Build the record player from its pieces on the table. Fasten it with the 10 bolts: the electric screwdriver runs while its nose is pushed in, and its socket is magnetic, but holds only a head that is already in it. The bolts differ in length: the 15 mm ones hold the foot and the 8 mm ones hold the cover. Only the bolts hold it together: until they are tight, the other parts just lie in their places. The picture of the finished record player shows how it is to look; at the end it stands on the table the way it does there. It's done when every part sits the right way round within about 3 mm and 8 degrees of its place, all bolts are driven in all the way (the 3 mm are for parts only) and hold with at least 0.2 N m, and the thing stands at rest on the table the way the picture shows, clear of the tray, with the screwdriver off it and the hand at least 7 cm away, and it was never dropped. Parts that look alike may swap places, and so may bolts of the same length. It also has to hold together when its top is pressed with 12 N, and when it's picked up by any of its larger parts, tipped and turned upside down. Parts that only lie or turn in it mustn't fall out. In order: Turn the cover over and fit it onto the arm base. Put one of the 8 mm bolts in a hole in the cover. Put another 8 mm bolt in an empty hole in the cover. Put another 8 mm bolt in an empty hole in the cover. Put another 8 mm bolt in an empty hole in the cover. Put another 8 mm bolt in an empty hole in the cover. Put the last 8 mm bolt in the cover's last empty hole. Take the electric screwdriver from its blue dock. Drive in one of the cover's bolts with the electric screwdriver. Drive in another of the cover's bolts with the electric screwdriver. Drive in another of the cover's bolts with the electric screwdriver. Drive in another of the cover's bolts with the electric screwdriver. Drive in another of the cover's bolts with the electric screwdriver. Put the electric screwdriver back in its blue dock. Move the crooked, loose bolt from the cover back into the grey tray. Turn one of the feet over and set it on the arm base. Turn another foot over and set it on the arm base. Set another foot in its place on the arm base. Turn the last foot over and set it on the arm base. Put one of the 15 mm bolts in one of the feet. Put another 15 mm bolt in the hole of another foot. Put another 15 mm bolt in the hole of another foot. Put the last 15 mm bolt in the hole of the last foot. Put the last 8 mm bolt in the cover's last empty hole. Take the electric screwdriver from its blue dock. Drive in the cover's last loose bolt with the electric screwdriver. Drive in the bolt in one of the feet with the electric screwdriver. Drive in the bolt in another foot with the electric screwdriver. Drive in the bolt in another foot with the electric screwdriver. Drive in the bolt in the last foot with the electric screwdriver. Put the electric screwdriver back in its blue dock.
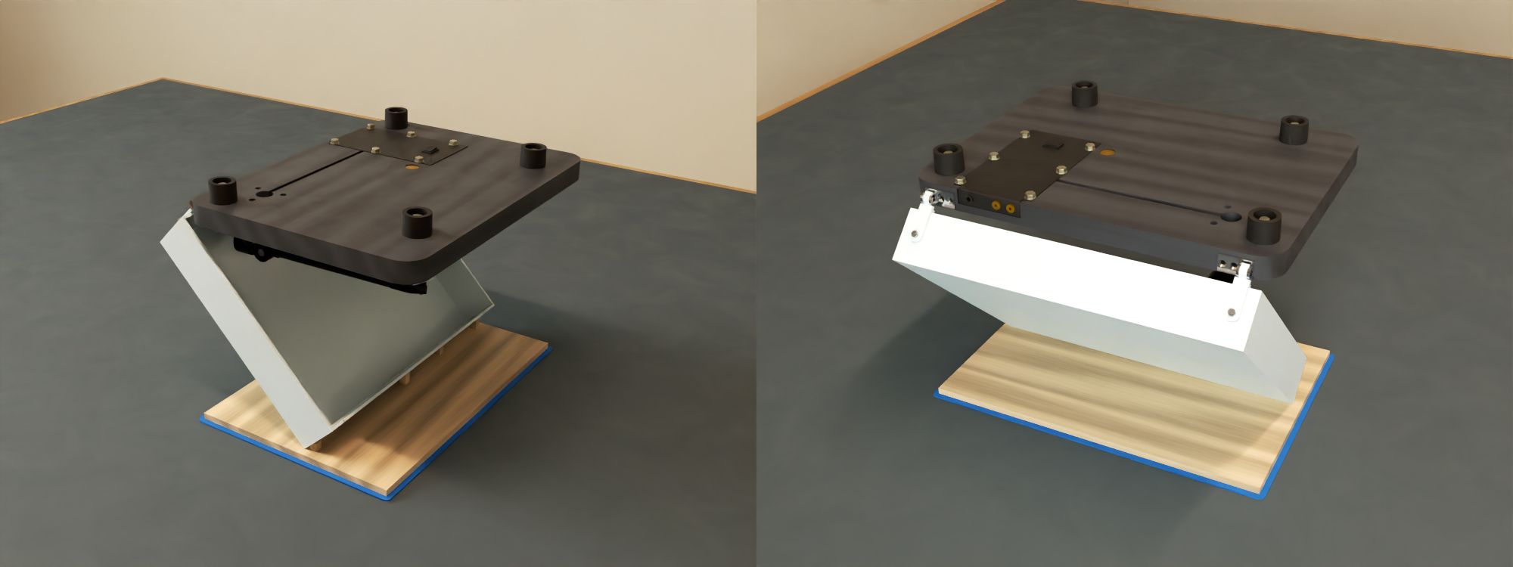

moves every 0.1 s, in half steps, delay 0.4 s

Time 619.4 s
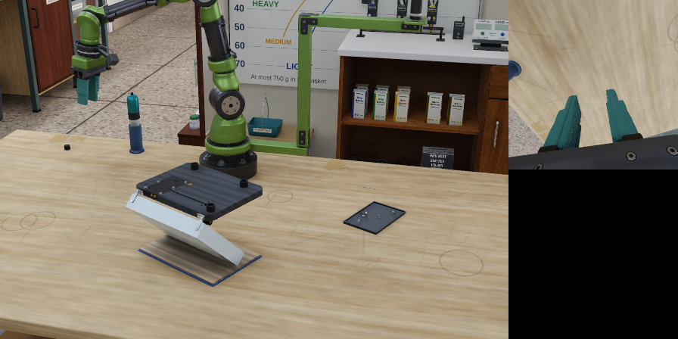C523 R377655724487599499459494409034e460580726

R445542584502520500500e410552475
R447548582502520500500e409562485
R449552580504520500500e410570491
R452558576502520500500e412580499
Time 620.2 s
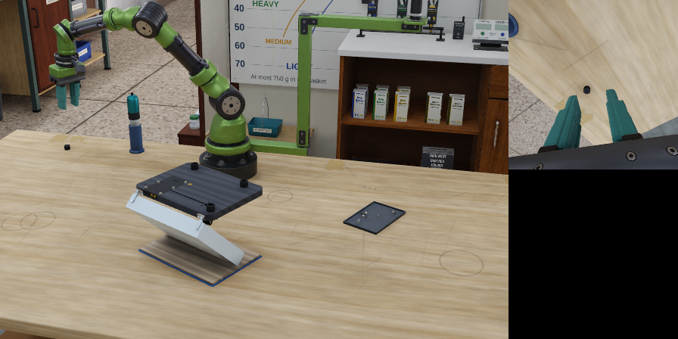C523 R353671761491599506433499426034e424599718

R480572526e465570505
R487552515500502502500e478550502
R494532506
R498516502
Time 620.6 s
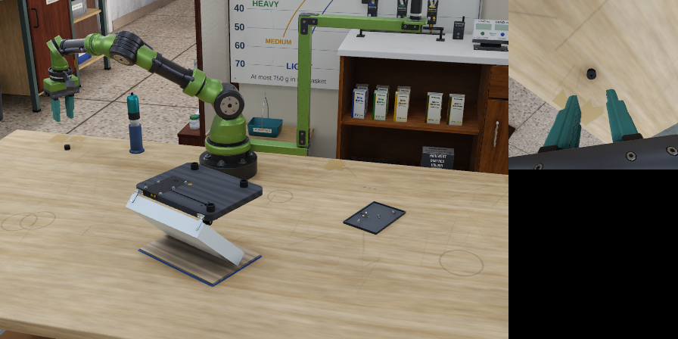C523 R345687775492599509425500434034e407619720

R500506500500500500500
hold
hold
hold
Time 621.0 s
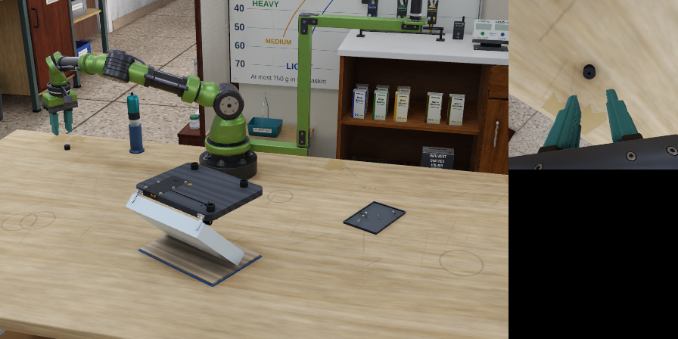C523 R341698779492599509424500435034e402630721

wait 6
R504506496
R511514491
R516524481e502506472
R520534474
R520536478
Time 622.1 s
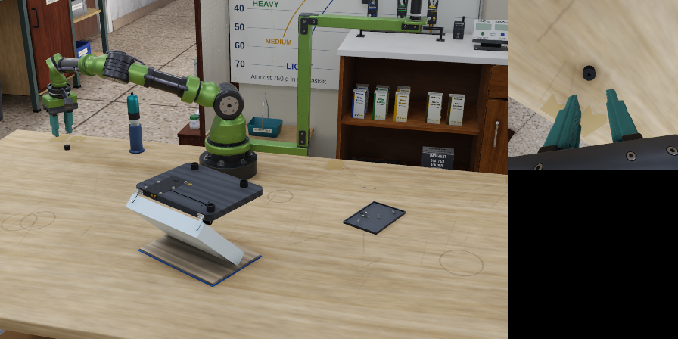C523 R341699779492599509424500435034e402630721

R513532487
R504524494
R502516498
R500508500
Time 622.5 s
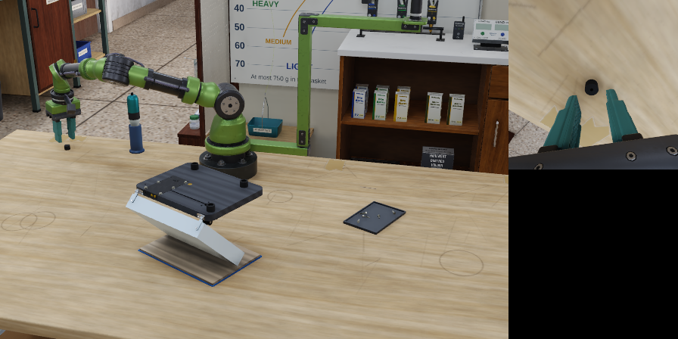C523 R345704776492599509424500435034e403631716

R500504500
hold
R500500500500500500466
hold
